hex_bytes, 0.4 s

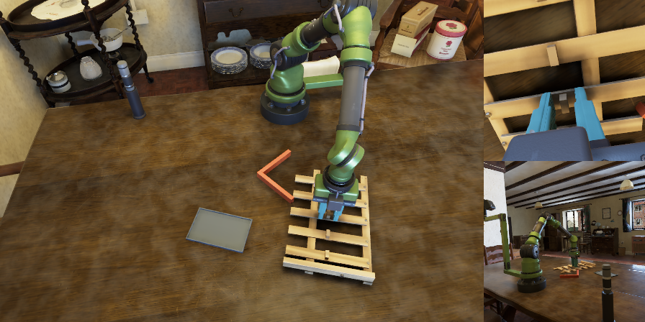R 191 719 459, 0 100 0, -98 0 19, 26. Camera 1508, -3 74 67, 100 4 0

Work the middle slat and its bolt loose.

7F87FF7E7800800800B9C
